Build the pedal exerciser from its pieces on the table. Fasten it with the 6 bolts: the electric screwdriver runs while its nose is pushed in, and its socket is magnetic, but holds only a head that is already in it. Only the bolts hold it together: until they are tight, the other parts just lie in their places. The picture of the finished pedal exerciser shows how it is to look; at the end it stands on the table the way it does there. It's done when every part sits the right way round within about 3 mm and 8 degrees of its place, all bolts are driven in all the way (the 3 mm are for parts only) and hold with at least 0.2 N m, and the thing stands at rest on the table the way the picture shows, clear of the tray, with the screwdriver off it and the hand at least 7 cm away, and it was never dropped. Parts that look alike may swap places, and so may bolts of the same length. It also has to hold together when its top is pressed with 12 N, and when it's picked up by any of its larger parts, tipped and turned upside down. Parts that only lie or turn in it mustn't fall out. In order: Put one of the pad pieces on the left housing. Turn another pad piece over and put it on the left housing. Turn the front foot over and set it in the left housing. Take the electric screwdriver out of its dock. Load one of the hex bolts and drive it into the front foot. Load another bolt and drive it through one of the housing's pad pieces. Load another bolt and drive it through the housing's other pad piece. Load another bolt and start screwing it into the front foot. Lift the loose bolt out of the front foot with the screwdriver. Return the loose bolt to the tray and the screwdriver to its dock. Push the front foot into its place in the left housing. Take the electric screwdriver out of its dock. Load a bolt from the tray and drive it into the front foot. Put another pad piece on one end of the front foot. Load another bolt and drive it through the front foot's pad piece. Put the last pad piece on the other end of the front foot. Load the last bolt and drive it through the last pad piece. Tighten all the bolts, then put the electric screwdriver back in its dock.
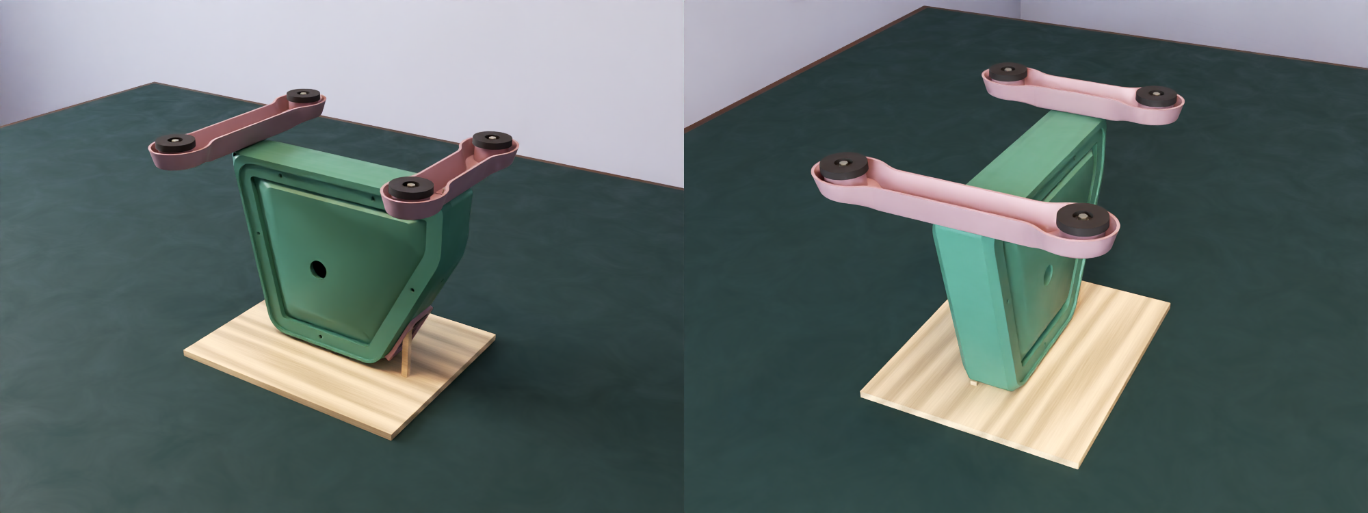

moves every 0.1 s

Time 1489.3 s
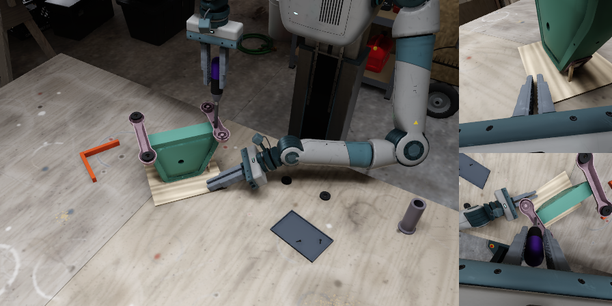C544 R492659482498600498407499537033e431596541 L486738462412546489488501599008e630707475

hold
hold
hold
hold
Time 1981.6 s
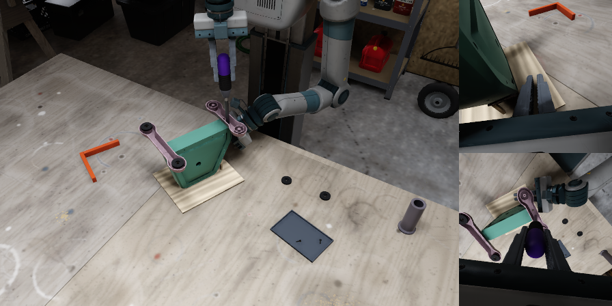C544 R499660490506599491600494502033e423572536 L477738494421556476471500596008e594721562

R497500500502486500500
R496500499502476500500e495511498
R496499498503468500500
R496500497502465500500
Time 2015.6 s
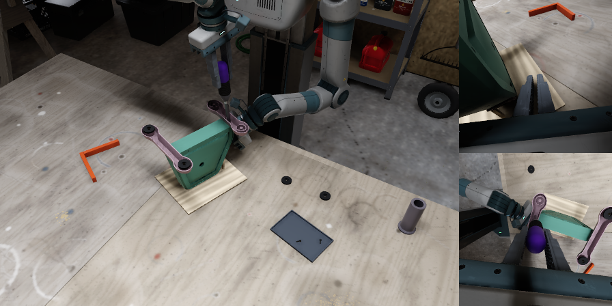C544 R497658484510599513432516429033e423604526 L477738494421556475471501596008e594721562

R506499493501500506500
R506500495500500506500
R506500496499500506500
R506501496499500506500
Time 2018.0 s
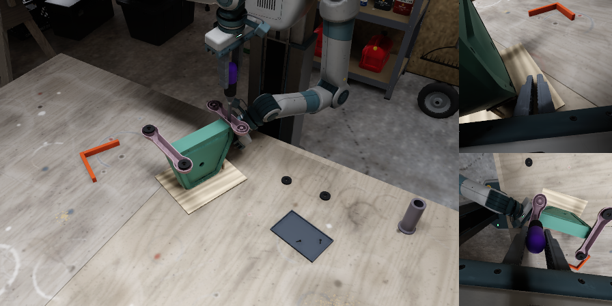C544 R502657483498599516431510429032e435600521 L477738494421556475471501596008e594721562

hold
hold
hold
hold
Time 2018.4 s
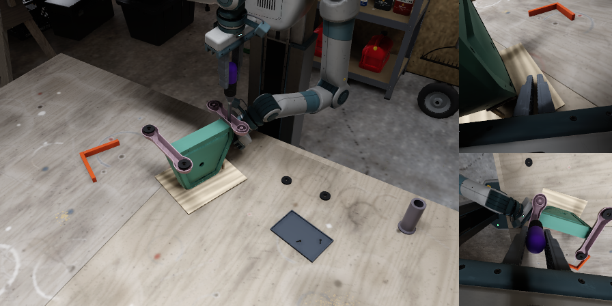C544 R502657483498599516431510429033e434600521 L477738494421556475471501596008e594721562

R498503496
hold
hold
R498502497
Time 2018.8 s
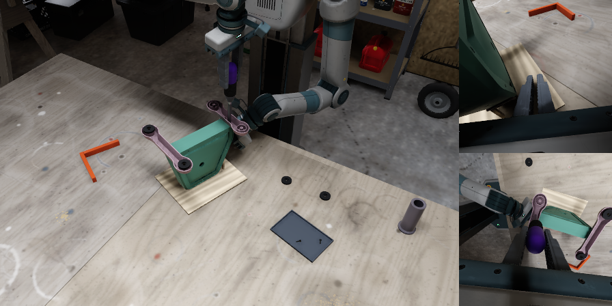C544 R502657483498599516431510429033e435600521 L477738494421556475471501596008e594721562

R498503497
R498502496
hold
hold
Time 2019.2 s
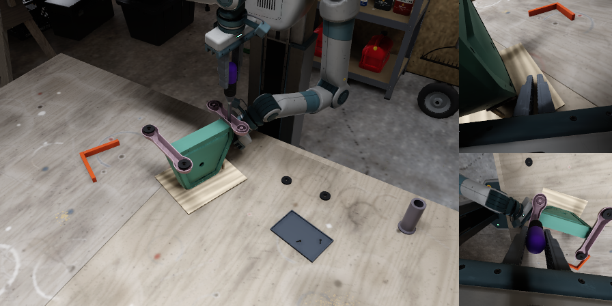C544 R502657483498599516431510429033e435600521 L477738494421556475471501596008e594721562

hold
R499502497497500501500
R501502497497500503500
R504502497496500504500
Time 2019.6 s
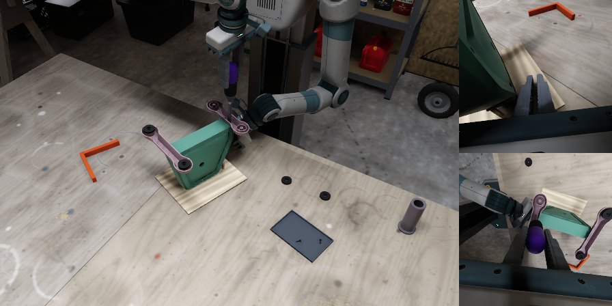C544 R502657483497599515431509428032e435600521 L477738494421556475471501596008e594721562

R505501498496500505500
R506501499495499506500
R504501500495500505500
R505501501494499505500
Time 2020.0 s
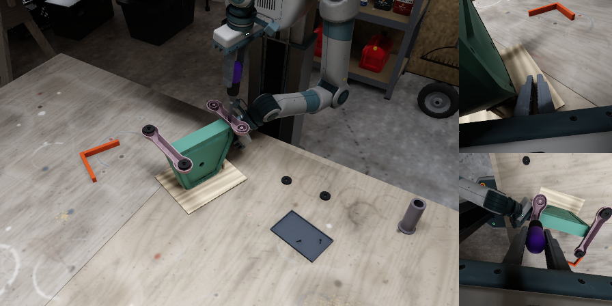C544 R505657484492599512431503428033e438598520 L477738494421556475471501596008e594721562

R504501502493499505500
R504501503492499505500e503488501
R503501504492499504500
R502501504491499504500
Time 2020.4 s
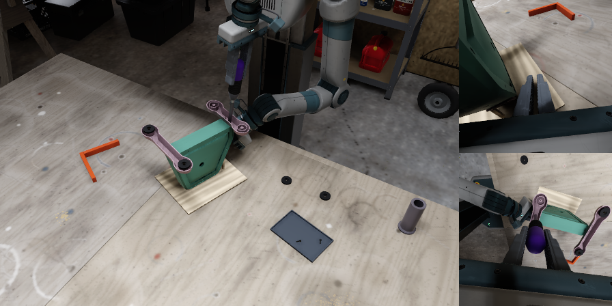C544 R506657486488599508431498428033e439596520 L477738494421556475471501596008e594721562

R502502505491499503500
R501502505491499502500
R500502505491500501500
R499502506490499501500
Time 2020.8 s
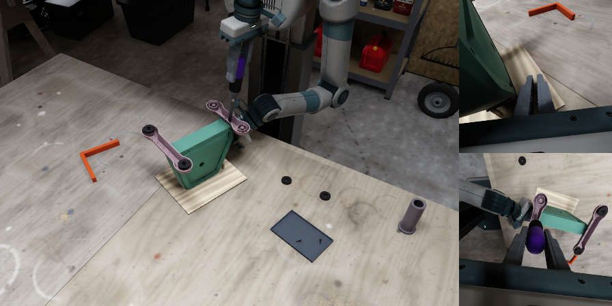C544 R506657488487599502431493428033e438594521 L477738494421556475471501596008e594721562

R498502506490499500500
R498502505491499500500
hold
hold
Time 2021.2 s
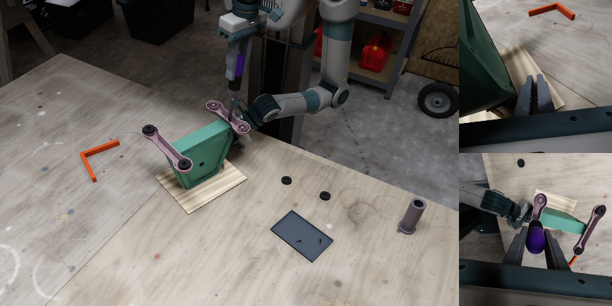C544 R506657490489599498431491428033e435594522 L477738494421556476471500596008e594721562

hold
hold
hold
hold
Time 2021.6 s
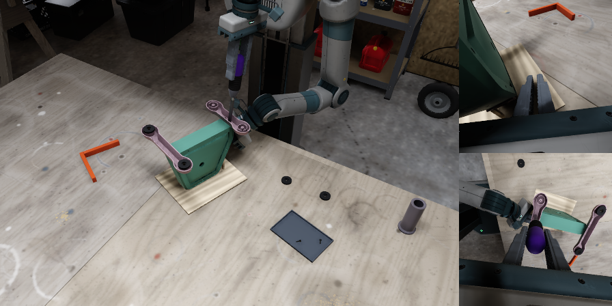C544 R506657490488599497431490428033e434594522 L477738494421556475471501596008e594721562

hold
hold
hold
hold
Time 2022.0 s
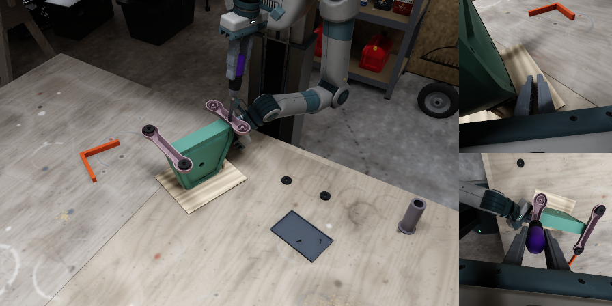C544 R506657491488599497431489428033e435593522 L477738494421556475471501596008e594721562

R498503497
R498502499495500500500
R496501501494499499500
R495501502492499498500
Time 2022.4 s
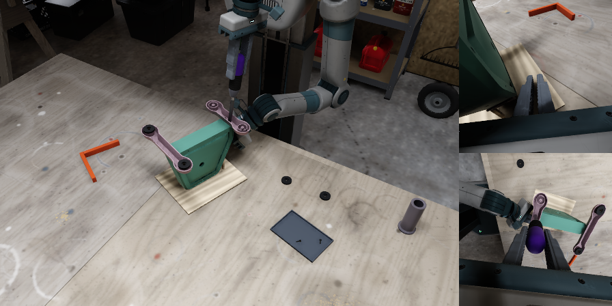C544 R506657491488599496431489428033e434593522 L477738494421556475471501596008e594721562

R493501503492499496500
R492502503492499496500
R491502502493500495500
R491502501494500496500
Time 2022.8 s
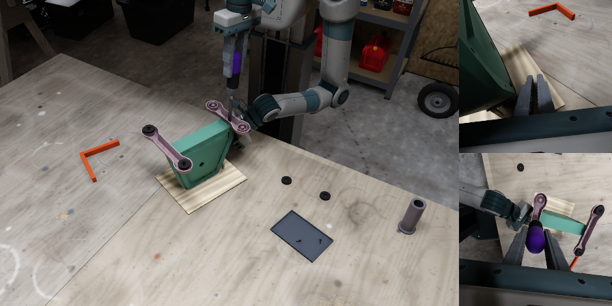C544 R504657493494599491431489428033e428594525 L477738494421556475471501596008e594721562

hold
hold
R497502498
R497501497
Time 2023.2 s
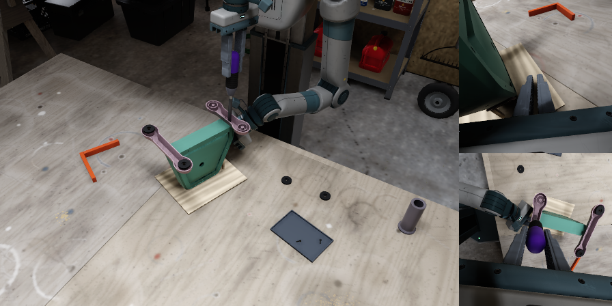C544 R503657493496599490431489428033e426595526 L477738494421556475471500596008e594721562

R497502497
hold
R497501498
R497501498
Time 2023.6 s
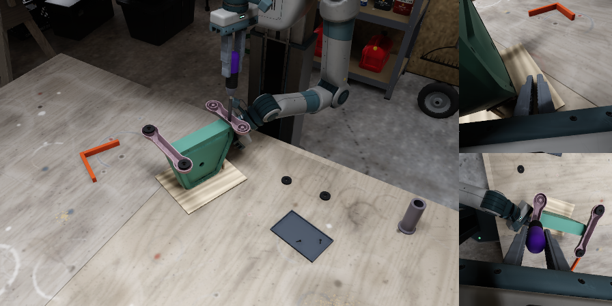C544 R503657493496599490431490428033e426595526 L477738494421556475471501596008e594721562

hold
hold
hold
hold
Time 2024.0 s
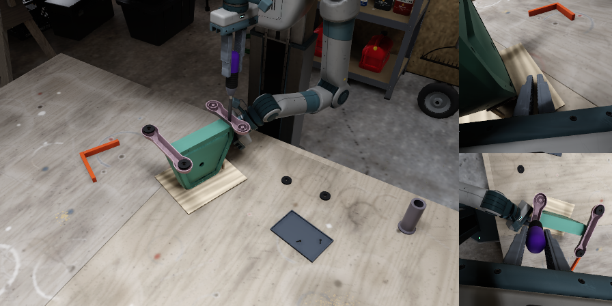C544 R503657493496599490431490428033e426595526 L477738494421556475471500596008e594721562

hold
hold
hold
hold
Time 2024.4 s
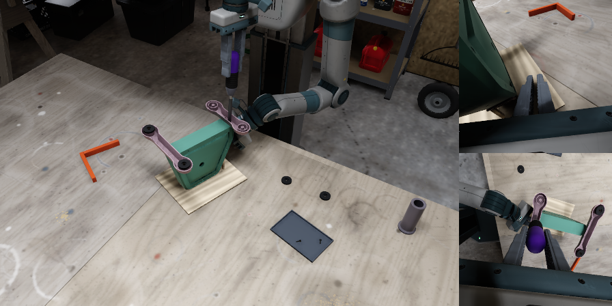C544 R503657493496599490431490428033e425595526 L477738494421556475471501596008e594721562

hold
R495501498496500499500
R492501499496500497500
R490500499495500495500
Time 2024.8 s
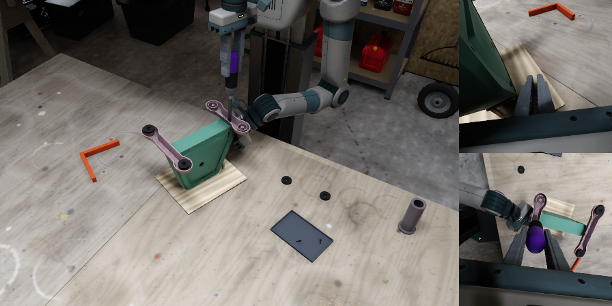C544 R503657493497599490431491428033e425595527 L477738494421556475471500596008e594721562

R488500499496500494500
R488500498496500494500
R488501496497499493500
R488501495498499493500
